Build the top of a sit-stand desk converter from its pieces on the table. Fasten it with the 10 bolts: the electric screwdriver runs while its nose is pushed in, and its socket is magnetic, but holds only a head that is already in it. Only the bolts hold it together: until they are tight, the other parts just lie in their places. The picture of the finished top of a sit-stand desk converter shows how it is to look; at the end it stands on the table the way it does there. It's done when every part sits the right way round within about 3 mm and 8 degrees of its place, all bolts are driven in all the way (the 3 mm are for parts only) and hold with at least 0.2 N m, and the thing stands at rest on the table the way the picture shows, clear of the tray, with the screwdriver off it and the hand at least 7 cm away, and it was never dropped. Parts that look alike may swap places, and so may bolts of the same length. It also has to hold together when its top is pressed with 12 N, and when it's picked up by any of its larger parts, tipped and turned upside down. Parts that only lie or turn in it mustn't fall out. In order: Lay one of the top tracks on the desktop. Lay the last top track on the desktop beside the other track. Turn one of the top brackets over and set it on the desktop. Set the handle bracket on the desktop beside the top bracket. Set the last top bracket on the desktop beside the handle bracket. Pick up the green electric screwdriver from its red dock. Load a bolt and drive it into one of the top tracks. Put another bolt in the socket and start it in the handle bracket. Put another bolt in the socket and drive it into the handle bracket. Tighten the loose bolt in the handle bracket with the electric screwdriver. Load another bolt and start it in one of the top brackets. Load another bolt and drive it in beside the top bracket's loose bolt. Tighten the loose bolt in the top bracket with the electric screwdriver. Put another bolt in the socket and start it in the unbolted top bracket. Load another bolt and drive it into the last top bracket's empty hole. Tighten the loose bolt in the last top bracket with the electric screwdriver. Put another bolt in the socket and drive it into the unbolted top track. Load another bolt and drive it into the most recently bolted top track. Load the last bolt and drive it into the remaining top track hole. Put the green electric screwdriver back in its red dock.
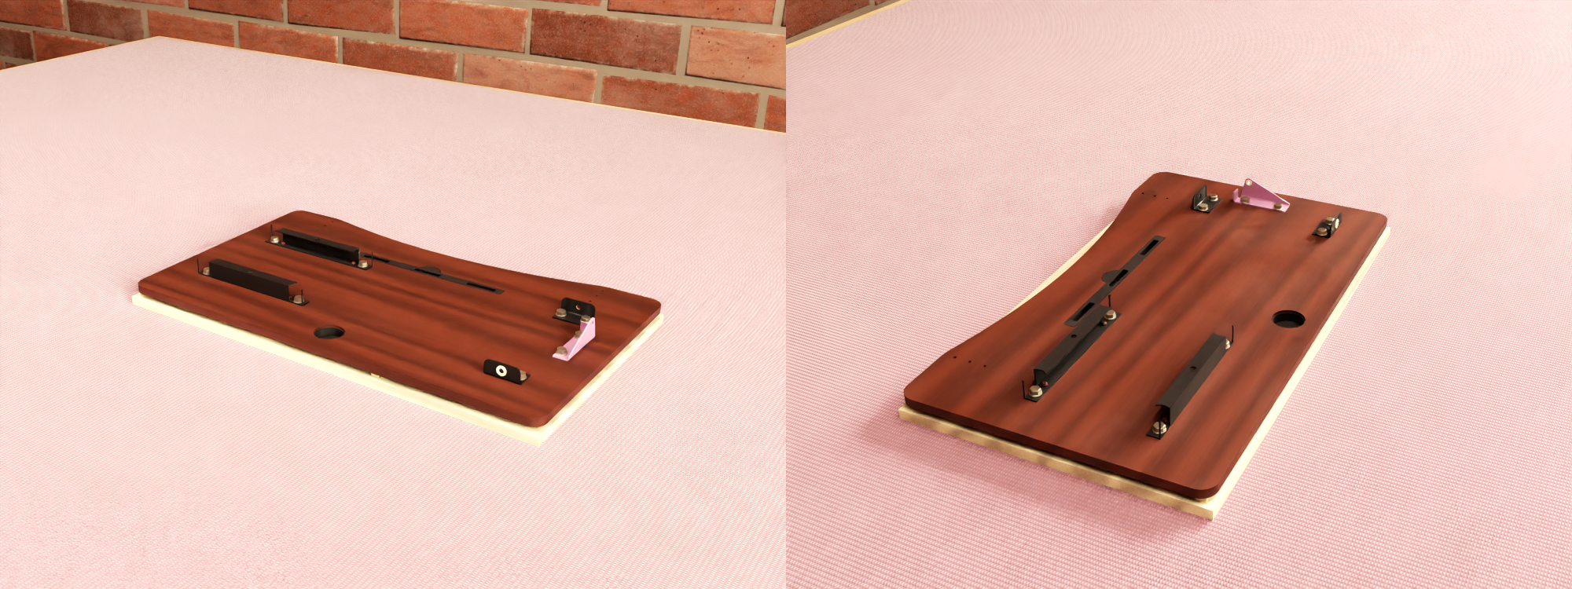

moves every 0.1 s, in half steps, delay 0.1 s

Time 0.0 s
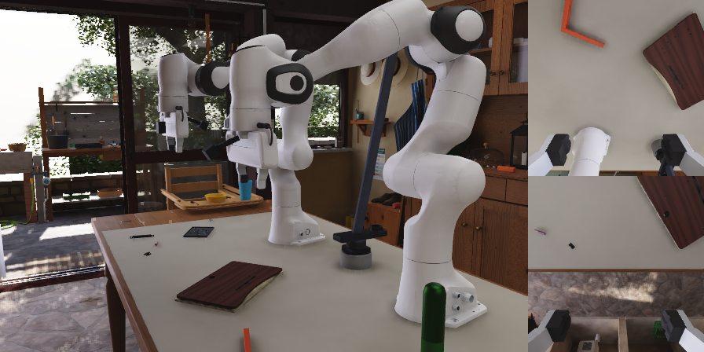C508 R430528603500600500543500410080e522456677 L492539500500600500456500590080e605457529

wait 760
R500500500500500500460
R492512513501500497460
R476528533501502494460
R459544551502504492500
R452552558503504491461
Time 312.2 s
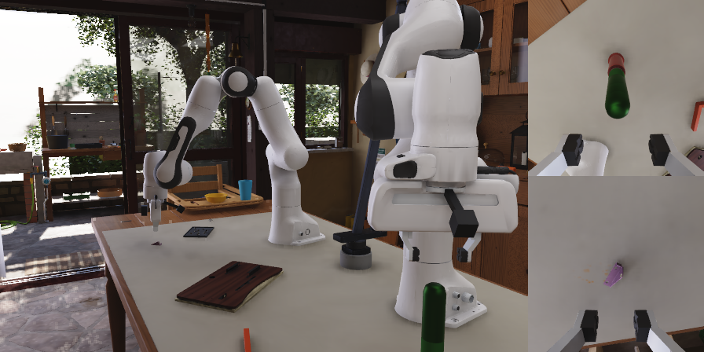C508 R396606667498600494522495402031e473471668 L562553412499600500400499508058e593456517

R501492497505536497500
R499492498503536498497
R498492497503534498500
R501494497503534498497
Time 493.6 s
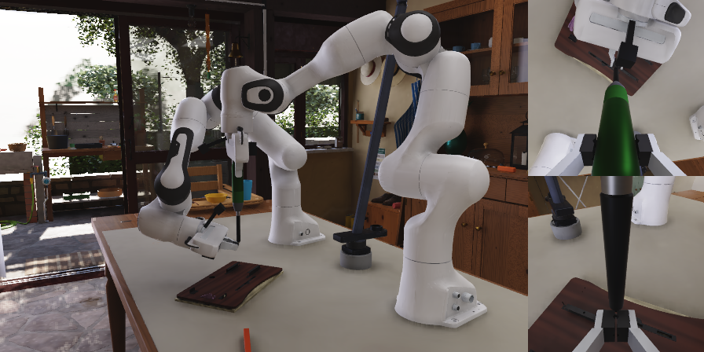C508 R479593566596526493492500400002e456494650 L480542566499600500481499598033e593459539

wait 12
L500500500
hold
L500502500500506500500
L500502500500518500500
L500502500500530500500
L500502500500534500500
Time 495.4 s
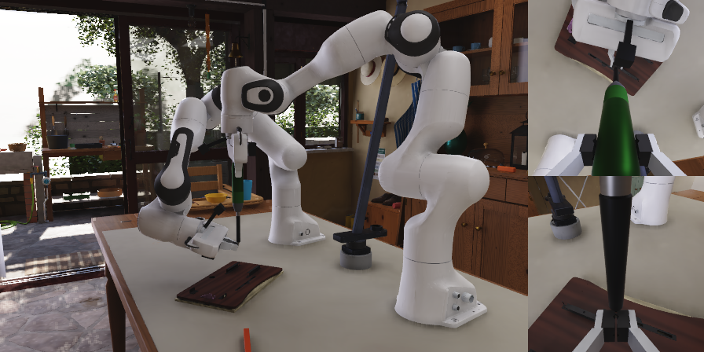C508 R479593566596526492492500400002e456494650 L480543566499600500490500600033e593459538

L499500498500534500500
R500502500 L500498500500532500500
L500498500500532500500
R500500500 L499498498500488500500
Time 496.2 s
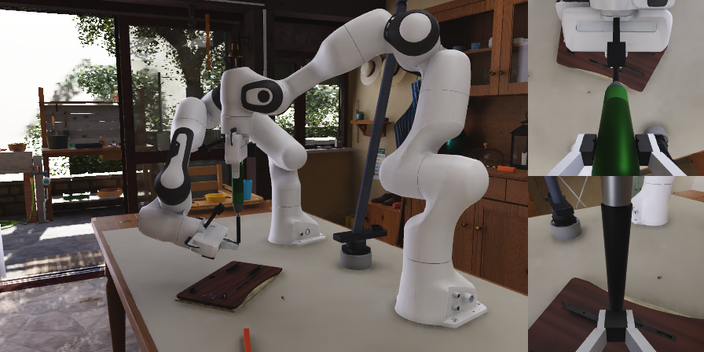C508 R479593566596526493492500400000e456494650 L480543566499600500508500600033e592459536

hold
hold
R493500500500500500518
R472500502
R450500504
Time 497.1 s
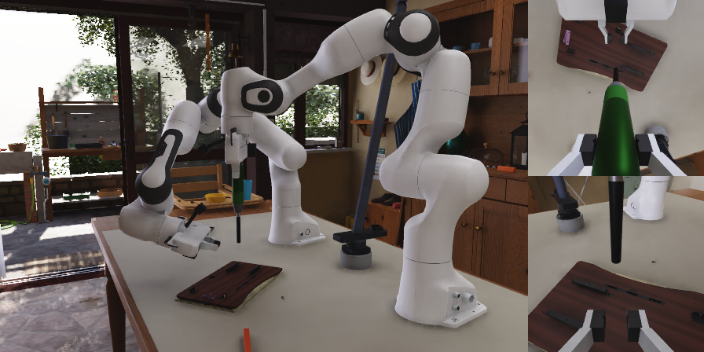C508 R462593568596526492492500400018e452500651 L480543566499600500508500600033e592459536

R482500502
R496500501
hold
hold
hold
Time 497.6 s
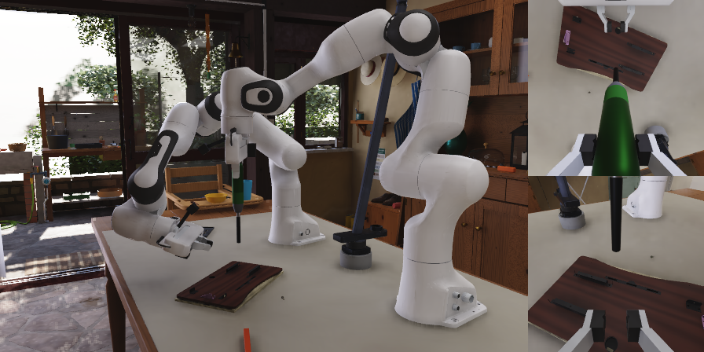C508 R460593568596526492492500400018e452501651 L480543566499600500508500600033e592459536

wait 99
R500500500500500500491 L501498497
R505502497501500509500 L505498478
R516504495502500521500 L510498450
R525504491501500531500 L515500425
R528506491503500537500 L520502410
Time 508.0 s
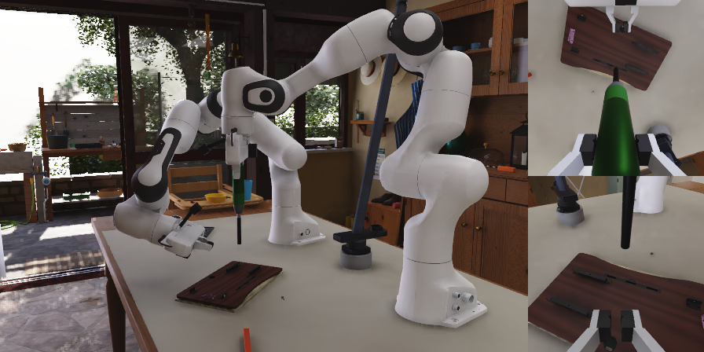C508 R462593567593535493492500400008e456495650 L482543559499600501508499600033e597459538

R529506490504500538500 L521502405
R528506491504500538500 L521502405e528506513
R528506491504500538500 L523502404
R528504488503500541500 L521502405
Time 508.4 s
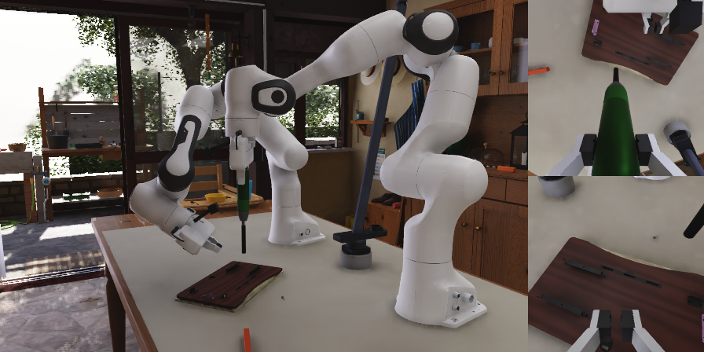C508 R468595565582556493492500400008e464486649 L486544541499600501508499600033e601460540

R530504487502500539500 L521502405
R528506488504498538500 L521502405
R527506490504500538500 L521502405
R528504488504500538500 L523502404
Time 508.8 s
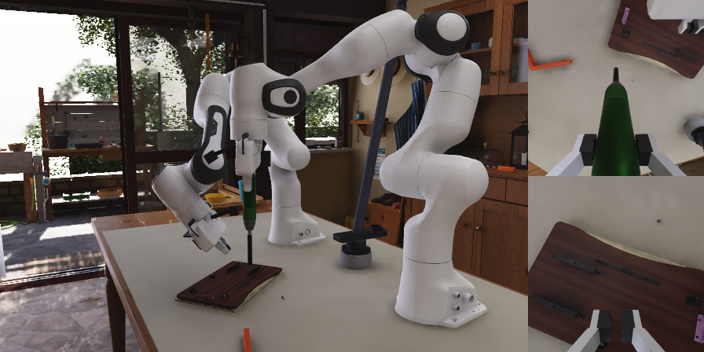C508 R475596563561579495492500400008e478475647 L491545518499600501508499600033e604460539

R528506491504500538500 L523502404e497500499
R528506491502498539500 L522500406
R528506491502500539500 L522500406
R527504490504500538500 L523500411
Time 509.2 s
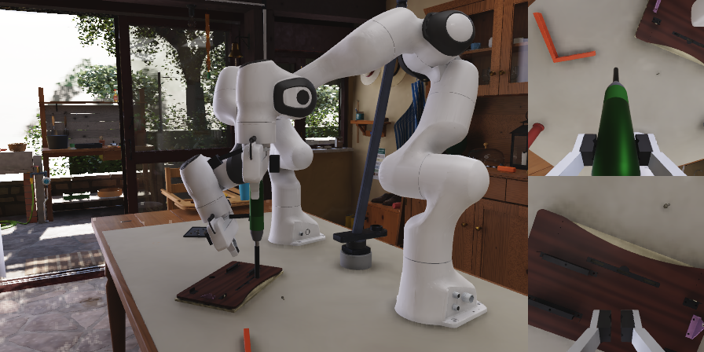C508 R480597561539592497492500400008e487471645 L496546500499600501508499600033e604460539

R525506491504500538500 L519502423
R526504492504500538500 L514500441
R524504493503498534500 L506500465
R519502492500498526500 L501498487
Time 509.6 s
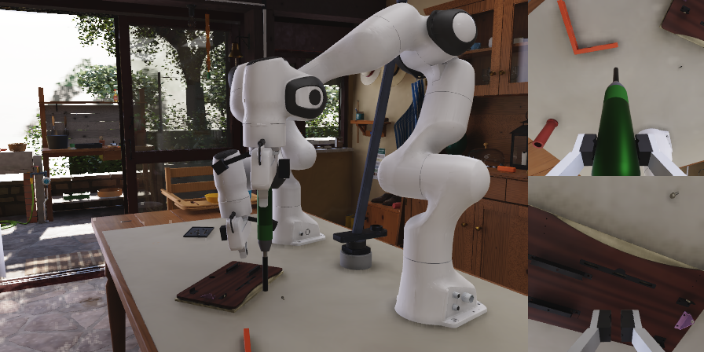C508 R486599559510600499492500400008e498468642 L500546483499600501508499600033e601458535

R509502496501500516500
hold
hold
hold
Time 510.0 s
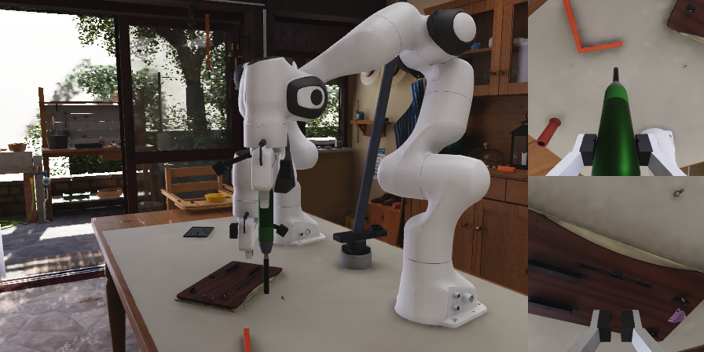C508 R488599558500600499492499400008e500468641 L500546482499600500508500600033e601458535

hold
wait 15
R499506498500500500505
R494522499500498500500
R489540498500496500500
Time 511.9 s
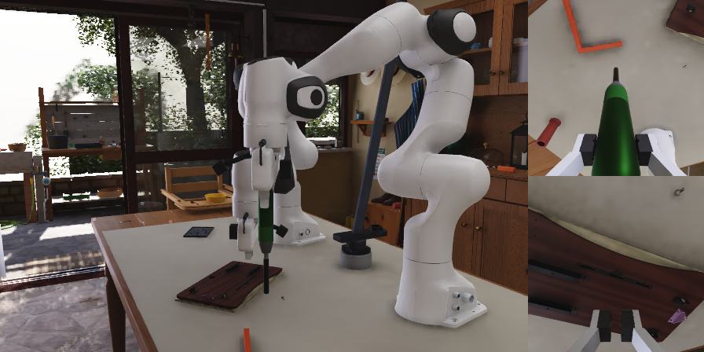C508 R488601558500600499493499400013e499469640 L500546482499600500508500600033e601458535

R484552494500496500497
R483554492500496500500
R485546495
R491530497500498500500
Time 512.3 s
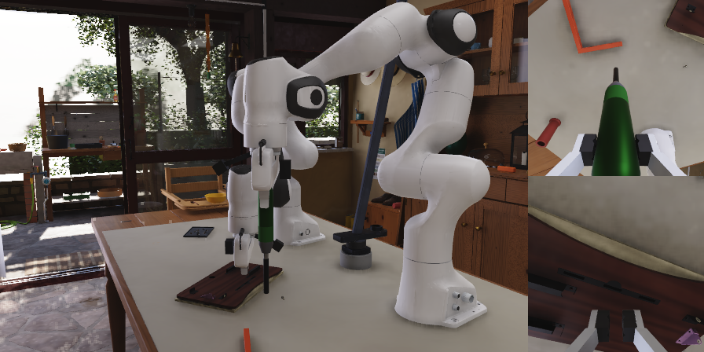C508 R484612557501600500496500400010e494475632 L500546482499600500508500600033e601458535

R496514498
hold
R500498500498500501500
hold
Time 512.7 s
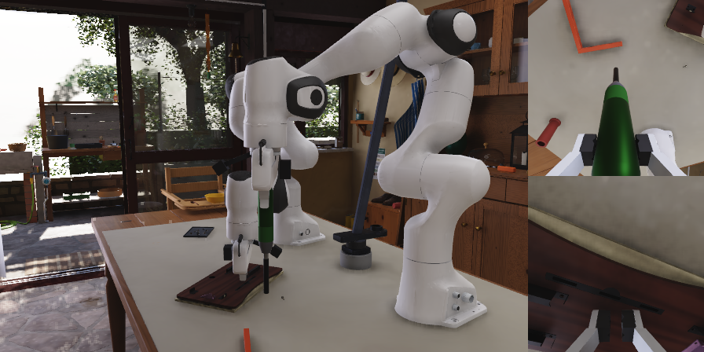C508 R484613557500600500496500400010e494476631 L500546482499600500508500600033e601458535

hold
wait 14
R500504500
R502510499
R502514499
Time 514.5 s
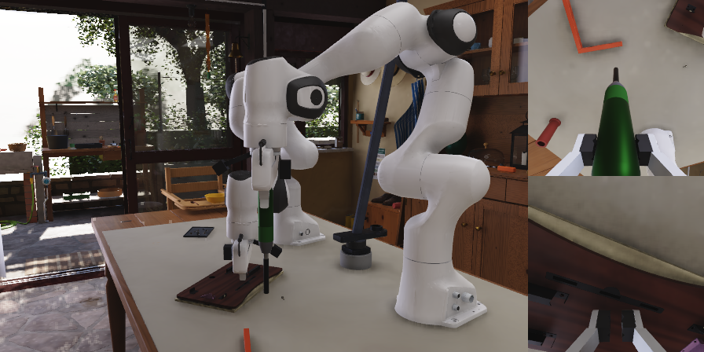C508 R484614557500600500496500400010e494477631 L500546482499600500508500600033e601458535

R500510500
R500506500
R499504498
R500504500
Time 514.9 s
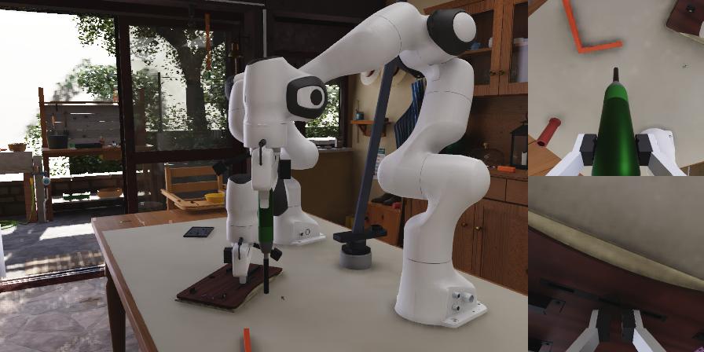C508 R484616557500600500496500400010e493478630 L500546482499600500508500600033e601458535

R500504500
R502504499
R500504500
R500504500
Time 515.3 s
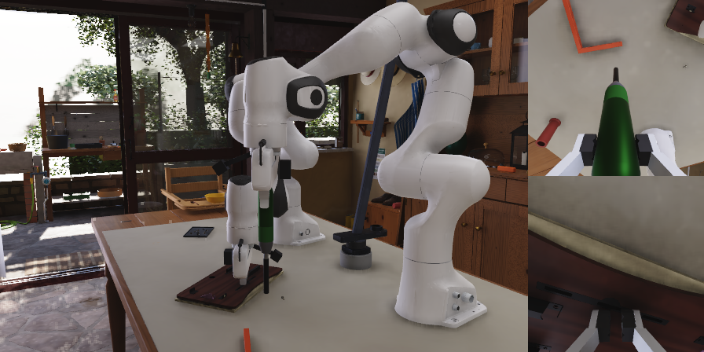C508 R484617556500600500496500400010e493478629 L500546482499600500508500600033e601458535

R500504500
R500504500
hold
hold
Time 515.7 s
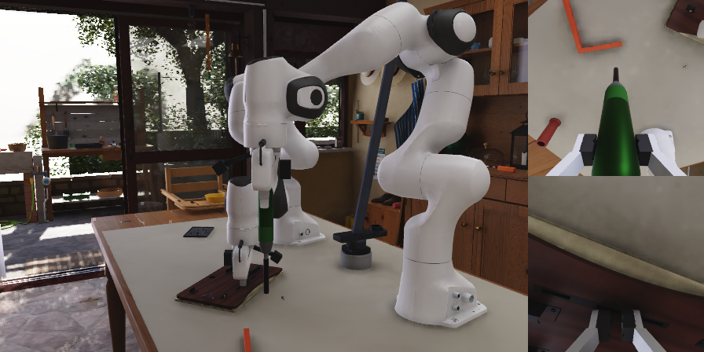C508 R484617556500600499496499400010e493479629 L500546482499600500508500600033e601458535

hold
hold
hold
hold
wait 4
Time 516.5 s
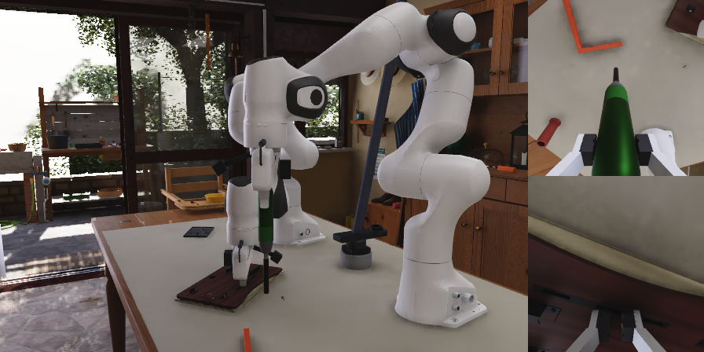C508 R484617556500600500496500400010e493479629 L500546482499600500508500600033e601458535

R500502500
R500504500
hold
hold
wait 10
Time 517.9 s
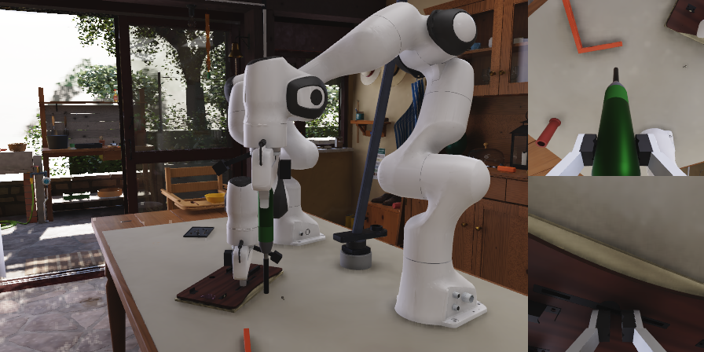C508 R484617556500600500496500400010e493479629 L500546482499600500508500600033e601458535

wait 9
R500500500
R500498500
hold
hold
R500498500
hold
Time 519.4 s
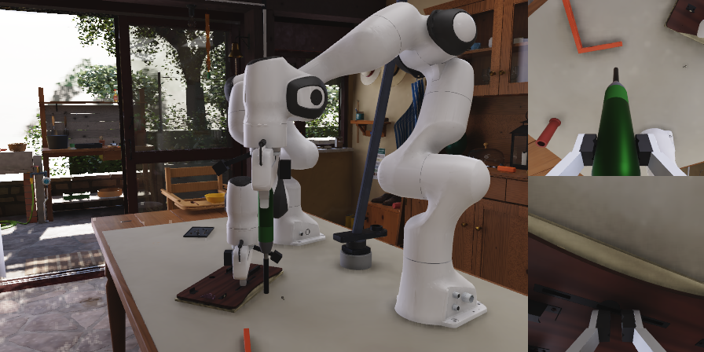C508 R484617557500600500496500400010e493479629 L500546482499600500508500600033e601458535

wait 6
R500500500500500500490
hold
hold
hold
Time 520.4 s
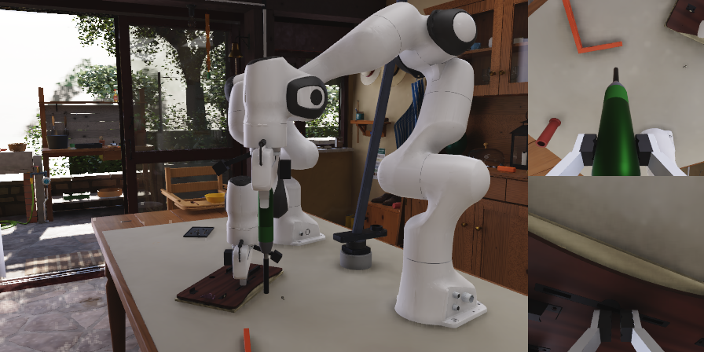C508 R484617556500600500496500400000e493479629 L500546482499600500508500600033e601458535

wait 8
R500498500
R500496500
hold
R500498500
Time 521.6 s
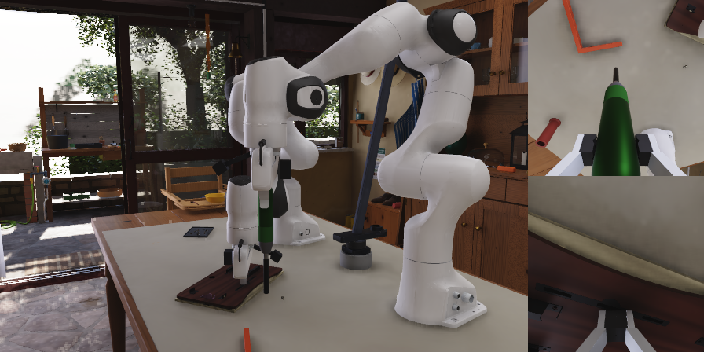C508 R484617557500600500496500400000e493478629 L500546482499600500508500600033e601458535

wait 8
R500500500500500500514
R500500500500500500510
hold
hold
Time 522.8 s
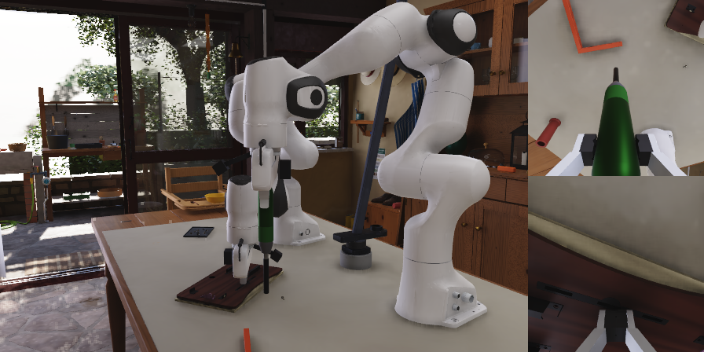C508 R484616557500600500496500400012e493478629 L500546482499600500508500600033e601458535

hold
hold
hold
hold
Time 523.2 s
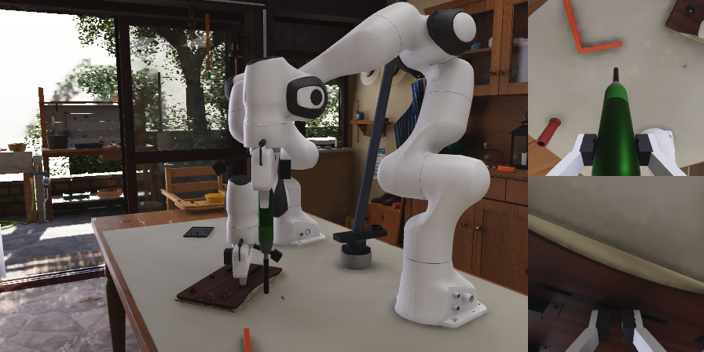C508 R484616557500600500496500400010e493478629 L500546482499600500508500600033e601458535

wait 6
R500498500
R500488500
R500478500
R499482498
hold
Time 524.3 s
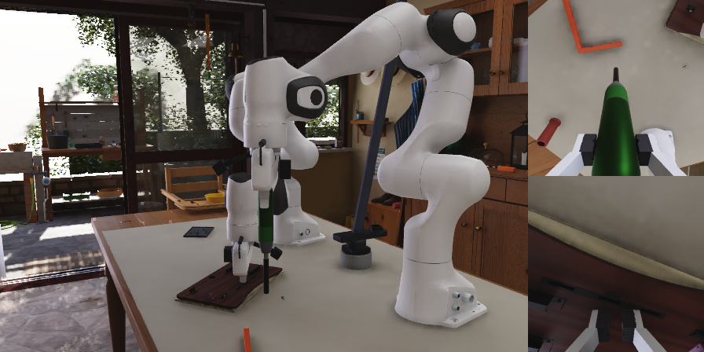C508 R484613556500600499496499400010e494476631 L500546482499600500508500600033e601458535

hold
hold
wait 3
R500496500
R500482500
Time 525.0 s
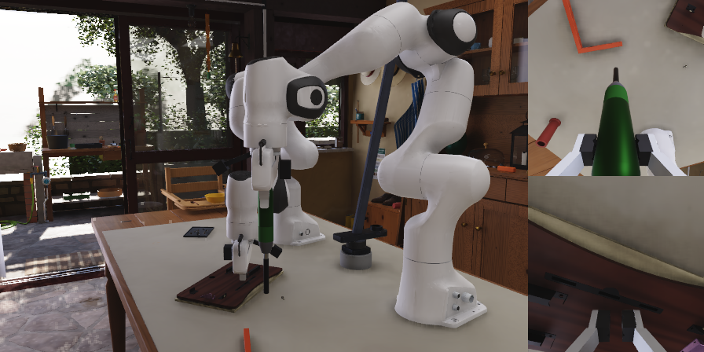C508 R484613556500600500496500400010e494477631 L500546482499600500508500600033e601458535

R500466500500500500503
R503450501
R504444499500500500496
R503450498
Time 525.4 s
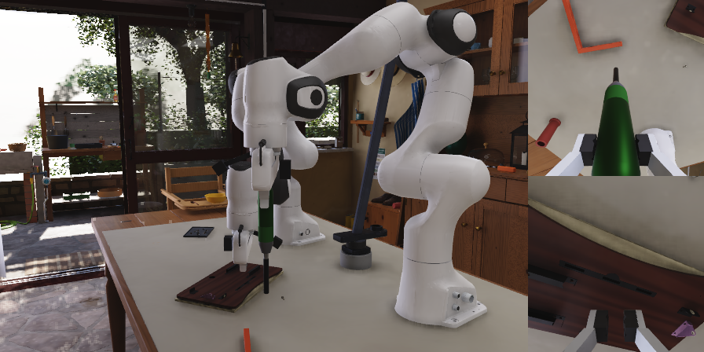C508 R484605557500600499496499400013e496473635 L500546482499600500508500600033e601458535

R504466499
R503482501
hold
hold
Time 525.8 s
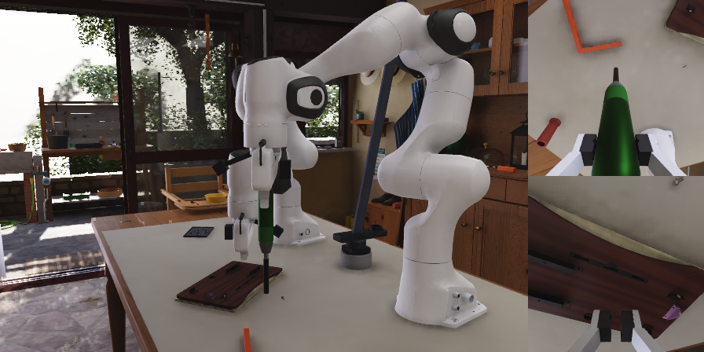C508 R485599556500600499496499400008e499469640 L500546482499600500508500600033e601458535

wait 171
R502500499500496500505
R505502497500488500500
R510504493500480500500
R514506488500472500500
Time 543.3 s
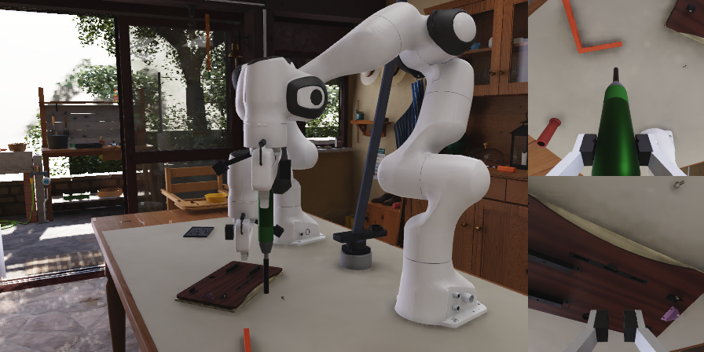C508 R486599556500600499502499400013e499469639 L500546482499600500508500600033e601458535

R517506486500466500500e487508492
R517508486500464500500
R517506486500464500500
R520506487500464500503
